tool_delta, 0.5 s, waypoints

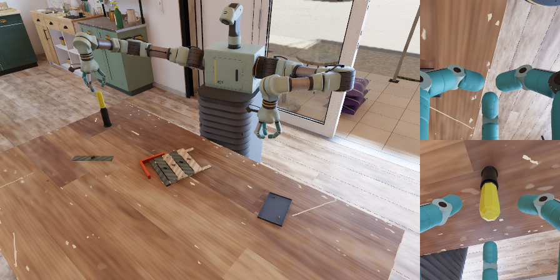R -649 590 1425, 0 100 -1, -8 1 100, 66, tips 0 -41 146, 35 20 146, -35 20 146. L 227 670 1007, 0 100 0, -3 0 100, 15, tips 0 15 132, 13 -8 133, -14 -8 133. Base. Camera 844, -1 56 83, 100 3 0

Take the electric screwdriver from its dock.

R485509599501500500499t500500500i500500500m500500500 L500500500 B500500500
